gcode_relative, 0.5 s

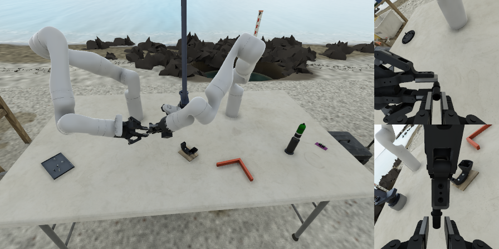R 401 -234 160, -39 78 -50, 81 3 -59, 23. L 420 -183 180, -45 -62 -64, -37 78 -50, 11. Camera 1085 -98 741, -78 9 -62, 9 100 2

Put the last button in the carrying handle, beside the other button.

T1 G91 G1 X2.9 Y-5.1 Z3.0 A0.0 B0.0 C0.0 S20.3
T2 G91 G1 X0.0 Y0.0 Z0.0 A0.0 B0.0 C0.0 S0.0
